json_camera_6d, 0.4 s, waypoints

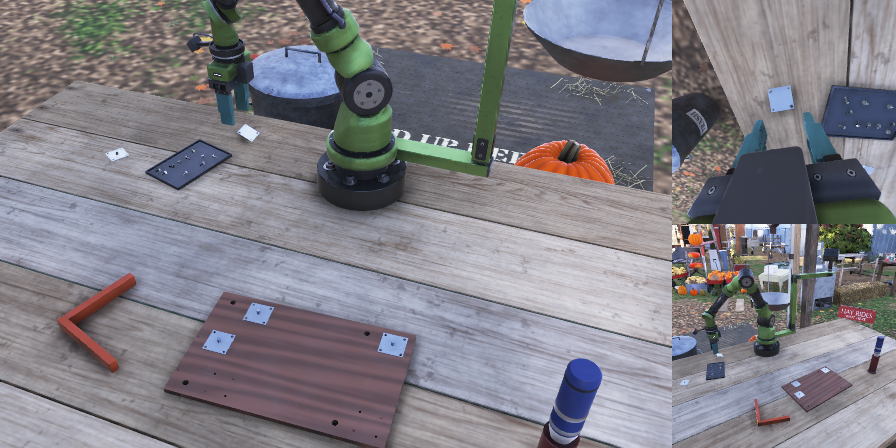R -213 -237 1372, 1 77 64, -37 59 -71, 54. Camera 1502, -1 -77 -64
{"arm": {"position": [-0.213, -0.237, 1.372], "rotation": [0.929, 0.226, -0.294, -0.371, 0.594, -0.714], "gripper": 0.054}}

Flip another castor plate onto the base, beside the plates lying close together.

{"arm": {"position": [-0.211, -0.214, 1.390], "rotation": [0.933, 0.221, -0.285, -0.361, 0.598, -0.716], "gripper": 0.054}}
